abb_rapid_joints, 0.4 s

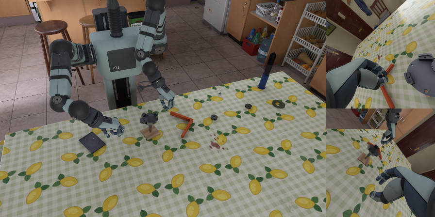R joints 129 8 -7 70 -62 -47 -47, 549 -141 155, -1 0 -100, 3 100 0, 30, tips 12 18 105, 20 61 106, 5 61 105, -8 34 56. L joints 156 -7 35 124 44 -13 53, 451 129 139, 0 0 -100, -79 -61 0, 1, tips 13 -34 103, 20 -49 105, 5 -46 104, -8 -36 47. Torso joints 605. Base. Camera 1210 -169 882, -69 26 -68, 34 94 1
T_ROB_R: MoveAbsJ [129.4,7.6,-7.3,69.8,-61.6,-46.6,-47.4], vmax, fine, tool0;
T_ROB_R: g_MoveTo 30.3;
T_ROB_R: Set_thumb [12.4,17.9,104.5];
T_ROB_R: Set_index [20.2,61.0,105.7];
T_ROB_R: Set_middle [5.4,60.5,105.5];
T_ROB_R: Set_ring [-8.3,33.8,55.8];
T_ROB_L: MoveAbsJ [156.4,-6.6,34.7,123.6,44.5,-13.4,52.6], vmax, fine, tool0;
T_ROB_L: g_MoveTo 0.7;
T_ROB_L: Set_thumb [13.3,-34.1,103.4];
T_ROB_L: Set_index [20.4,-48.8,105.4];
T_ROB_L: Set_middle [5.0,-46.1,104.3];
T_ROB_L: Set_ring [-8.4,-35.9,46.8];
Set_torso [605.0];
Set_base [0.0,0.0,0.0];

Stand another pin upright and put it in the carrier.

T_ROB_R: g_MoveTo 30.0;
T_ROB_R: Set_thumb [12.2,17.9,104.5];
T_ROB_R: Set_middle [5.4,60.3,105.6];
T_ROB_R: Set_ring [-8.2,33.8,55.9];
T_ROB_L: MoveAbsJ [157.0,-6.3,36.1,119.4,39.0,-10.1,37.9], vmax, fine, tool0;
T_ROB_L: g_MoveTo 0.0;
T_ROB_L: Set_thumb [14.3,-41.1,101.4];
T_ROB_L: Set_index [19.1,-43.3,103.5];
T_ROB_L: Set_middle [5.0,-44.5,103.4];
T_ROB_L: Set_ring [-8.4,-35.9,46.7];
Set_base [-0.2,0.2,0.0];
